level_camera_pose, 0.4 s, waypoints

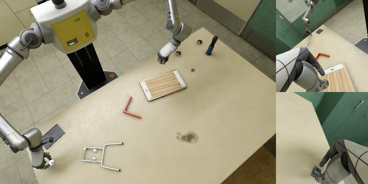R -602 1101 115, 0 100 1, -6 1 -100, 9, tips 16 33 134, 16 68 135, 7 48 80, -10 44 72. L 122 896 705, 0 100 0, 82 0 58, 4, tips 16 -36 134, 17 -66 135, 7 -47 80, -11 -43 71. Base. Camera 1894, -4 88 47, 100 5 0
R349775279500600501494501400009t500500500i500500500m500500500r500500500 L530724426500600500582500558004t500500500i500500500m500500500r500500500 B500500500

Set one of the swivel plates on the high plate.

R349779279500600500494500400010 L530724426500600500582500557005
